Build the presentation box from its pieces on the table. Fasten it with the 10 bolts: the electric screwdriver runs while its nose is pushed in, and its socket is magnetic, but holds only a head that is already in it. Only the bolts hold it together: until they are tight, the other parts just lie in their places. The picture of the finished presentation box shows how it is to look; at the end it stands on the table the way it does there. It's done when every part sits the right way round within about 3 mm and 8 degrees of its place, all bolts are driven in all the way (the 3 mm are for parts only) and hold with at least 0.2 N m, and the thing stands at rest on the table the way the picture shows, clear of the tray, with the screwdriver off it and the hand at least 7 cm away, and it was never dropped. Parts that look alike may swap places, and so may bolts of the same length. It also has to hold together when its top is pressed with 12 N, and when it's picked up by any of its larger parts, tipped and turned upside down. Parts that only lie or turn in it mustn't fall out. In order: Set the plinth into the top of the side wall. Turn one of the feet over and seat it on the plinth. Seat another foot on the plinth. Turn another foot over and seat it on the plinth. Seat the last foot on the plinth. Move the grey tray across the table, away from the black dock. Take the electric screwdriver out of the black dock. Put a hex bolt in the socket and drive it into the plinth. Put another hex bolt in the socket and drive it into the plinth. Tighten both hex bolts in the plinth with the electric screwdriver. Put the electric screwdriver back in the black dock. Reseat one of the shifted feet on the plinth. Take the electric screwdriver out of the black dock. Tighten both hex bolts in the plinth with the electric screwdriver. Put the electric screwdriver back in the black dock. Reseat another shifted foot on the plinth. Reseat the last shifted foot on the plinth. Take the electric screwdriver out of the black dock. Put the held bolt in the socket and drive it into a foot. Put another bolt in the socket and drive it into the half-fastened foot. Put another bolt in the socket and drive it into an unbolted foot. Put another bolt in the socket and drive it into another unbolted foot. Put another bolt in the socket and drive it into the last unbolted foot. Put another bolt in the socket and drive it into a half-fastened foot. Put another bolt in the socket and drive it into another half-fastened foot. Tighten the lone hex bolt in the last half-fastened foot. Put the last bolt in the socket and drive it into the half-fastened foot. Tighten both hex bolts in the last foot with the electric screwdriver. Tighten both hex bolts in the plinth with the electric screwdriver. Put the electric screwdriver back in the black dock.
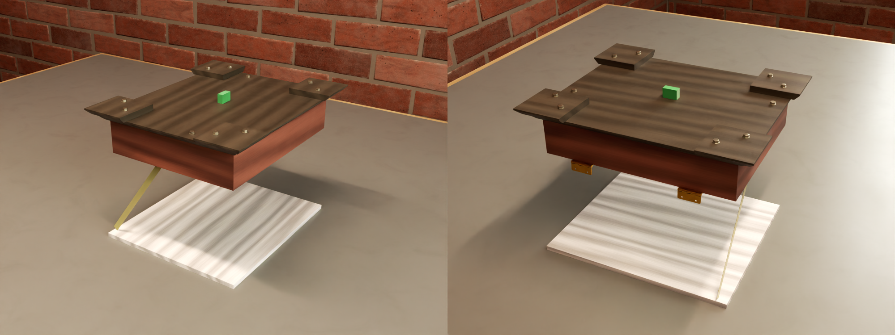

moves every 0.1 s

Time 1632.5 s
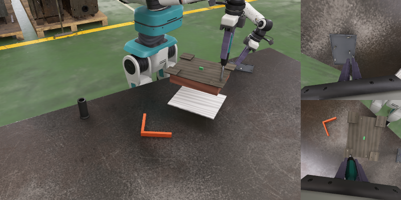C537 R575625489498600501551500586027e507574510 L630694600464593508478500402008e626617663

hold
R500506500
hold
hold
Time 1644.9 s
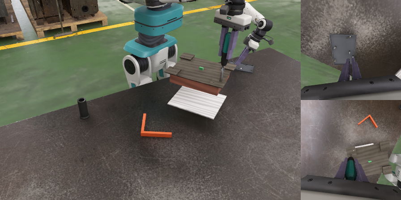C537 R575625489498600498427500568027e506571510 L630694600464593508478500402008e626617663

R501503500500449500500
R501503500500448500500
R501503500500448500500
R501503500500449500500
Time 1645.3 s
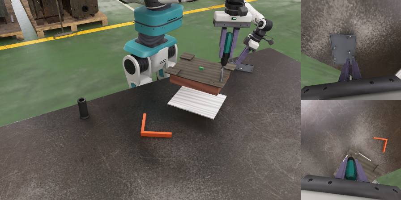C537 R575625488500600497400500497027e505572509 L630694600464593508478500402008e626617663

R501503500500449500500
R501503500500449500500
R501503500500449500500
R500503500500449500500
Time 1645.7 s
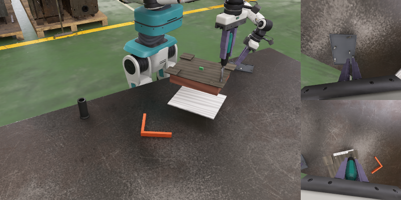C537 R576625488502600498430499429027e504572509 L630694600464593508478500402008e626617663

R500503500500449500500
R500503500500449500500
R501503500500448500500
R501503500500448500500
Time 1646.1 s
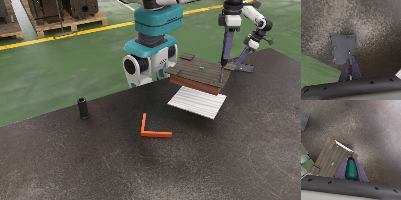C537 R576625488503600500500500400027e503573509 L630694600464593508478500402008e626617663

R501503500500459500500
R500503500500479500500
hold
hold
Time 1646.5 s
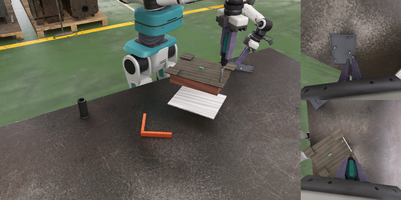C537 R576625489502600500537500407027e504573509 L630694600464593508478500402008e626617663

hold
hold
R500501499
R500500499
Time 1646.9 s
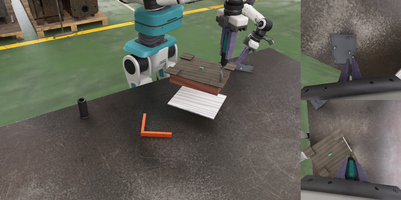C537 R576625488502600501537500407027e504573509 L630694600464593508478500402008e626617663

R500500499
hold
R500500500
hold
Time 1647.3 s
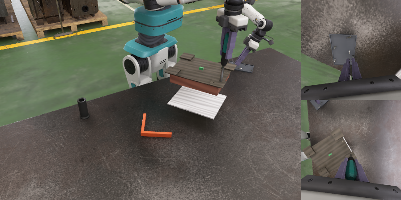C537 R576625488502600501537500407027e504573509 L630694600464593508478500402008e626617663

hold
hold
hold
hold
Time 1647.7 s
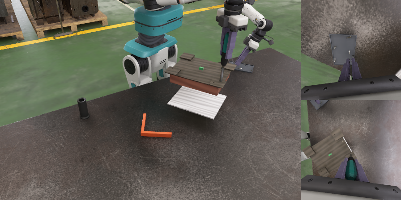C537 R576625488502600501537500407027e504573509 L630694600464593508478500402008e626617663

hold
hold
hold
hold
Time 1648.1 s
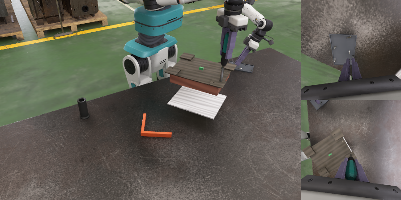C537 R576625488502600501537500407027e504573509 L630694600464593508478500402008e626617663

hold
hold
hold
hold
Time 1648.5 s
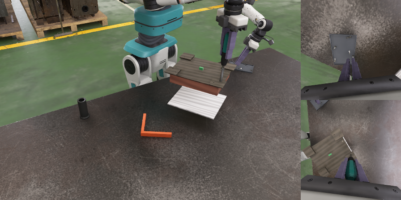C537 R576625488502600501537500407027e504573509 L630694600464593508478500402008e626617663

hold
hold
hold
hold
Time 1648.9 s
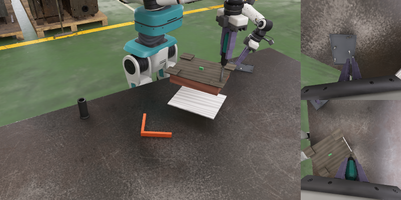C537 R576625488502600501537500407027e504573509 L630694600464593508478500402008e626617663

hold
hold
hold
hold
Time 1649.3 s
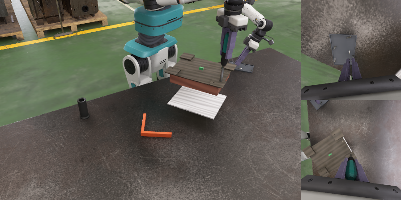C537 R576625488502600501537500407027e504573509 L630694600464593508478500402008e626617663

hold
hold
hold
hold
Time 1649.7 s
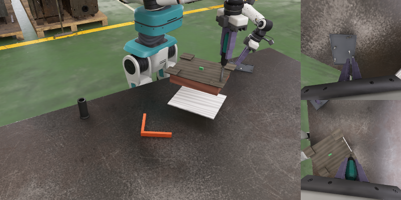C537 R576625488502600501537500407027e504573509 L630694600464593508478500402008e626617663

hold
hold
hold
hold
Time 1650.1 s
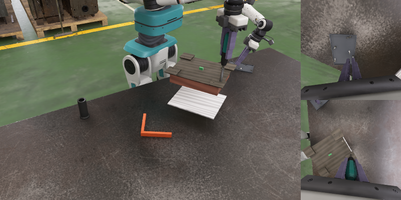C537 R576625488502600501537500407027e504573509 L630694600464593508478500402008e626617663

hold
hold
hold
hold
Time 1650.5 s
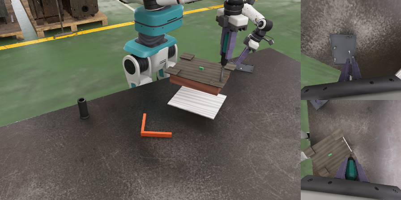C537 R576625488502600501537500407027e504573509 L630694600464593508478500402008e626617663

hold
hold
hold
hold
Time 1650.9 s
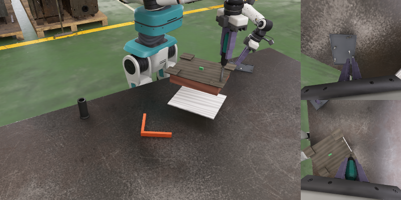C537 R576625488502600501537500407027e504573509 L630694600464593508478500402008e626617663

hold
hold
hold
hold
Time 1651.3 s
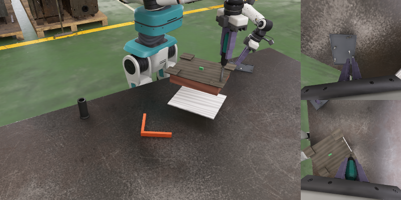C537 R576625488502600501537500407027e504573509 L630694600464593508478500402008e626617663

hold
hold
hold
hold
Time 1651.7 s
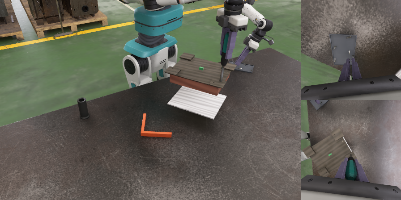C537 R576625488502600501537500407027e504573509 L630694600464593508478500402008e626617663

hold
hold
hold
hold
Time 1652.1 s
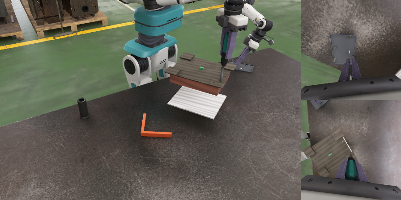C537 R576625488502600501537500407027e504573509 L630694600464593508478500402008e626617663

hold
hold
hold
hold
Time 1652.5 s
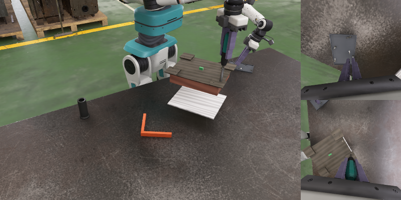C537 R576625488502600501537500407027e504573509 L630694600464593508478500402008e626617663

hold
R501499499
hold
R500499500
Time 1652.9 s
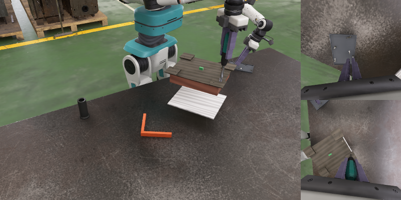C537 R576625488502600501537500407027e504573509 L630694600464593508478500402008e626617663

R500499500
hold
hold
hold
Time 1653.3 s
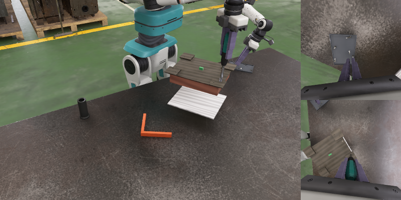C537 R576625488502600501537500407027e504573509 L630694600464593508478500402008e626617663

hold
hold
hold
hold
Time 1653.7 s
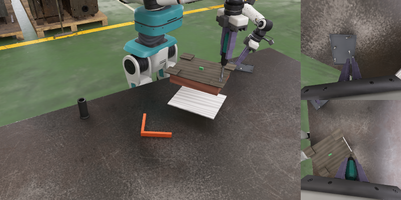C537 R576625488502600501537500407027e504573509 L630694600464593508478500402008e626617663

hold
hold
hold
hold
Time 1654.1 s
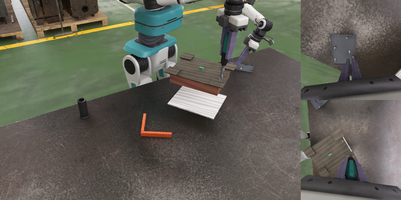C537 R576625488502600501537500407027e504573509 L630694600464593508478500402008e626617663

hold
hold
hold
hold
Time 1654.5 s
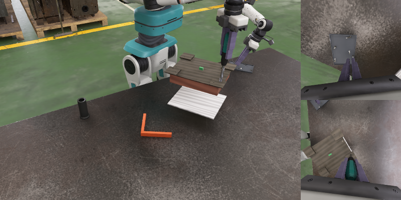C537 R576625488502600501537500407027e504573509 L630694600464593508478500402008e626617663

hold
hold
hold
hold
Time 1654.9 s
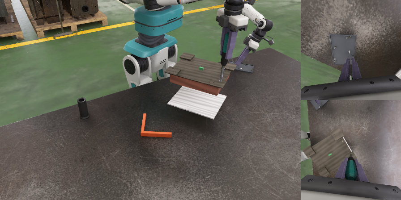C537 R576625488502600501537500407027e504573509 L630694600464593508478500402008e626617663

hold
hold
hold
hold
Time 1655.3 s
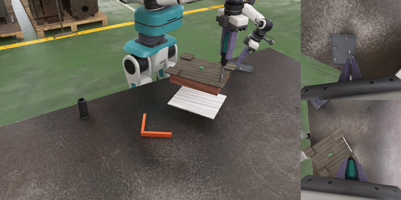C537 R576625488502600501537500407027e504573509 L630694600464593508478500402008e626617663

hold
hold
hold
hold
